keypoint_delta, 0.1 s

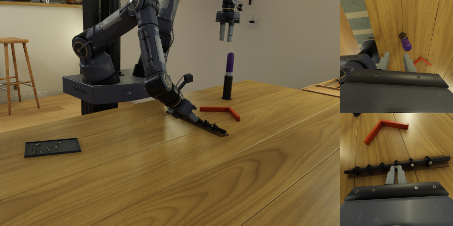R 104 369 1125, 58 64 51, 59 10 -80, 6. L 267 115 1566, -1 100 0, 59 1 -81, 38. Base. Camera 397, 1 30 95, 100 -5 0

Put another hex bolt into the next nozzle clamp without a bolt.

R500501501491498511509501487 L500500500 B500500500
